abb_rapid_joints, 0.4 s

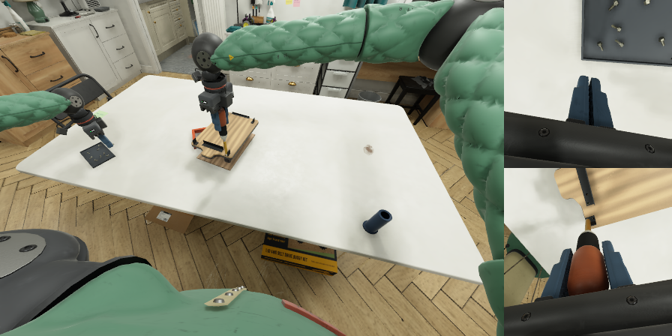R joints 103 5 -98 101 -79 82 18, 608 249 236, -1 -2 -100, 97 -25 0, 35. L joints 52 94 -69 97 97 -70 145, 568 784 60, 4 -10 -99, 59 81 -6, 2. Torso joints 612. Camera 136 27 608, 63 15 -76, 24 -97 0
T_ROB_R: MoveAbsJ [103.0,4.7,-97.8,100.6,-78.6,82.1,18.3], vmax, fine, tool0;
T_ROB_R: g_MoveTo 34.6;
T_ROB_L: MoveAbsJ [52.1,94.4,-68.5,96.5,97.0,-70.4,144.8], vmax, fine, tool0;
T_ROB_L: g_MoveTo 1.8;
Set_torso [612.5];

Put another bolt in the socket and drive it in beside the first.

T_ROB_R: MoveAbsJ [103.1,4.6,-97.8,100.6,-78.5,82.2,18.4], vmax, fine, tool0;
T_ROB_R: g_MoveTo 0.0;
T_ROB_L: MoveAbsJ [52.5,94.0,-66.4,103.6,104.0,-67.8,141.7], vmax, fine, tool0;
T_ROB_L: g_MoveTo 0.0;
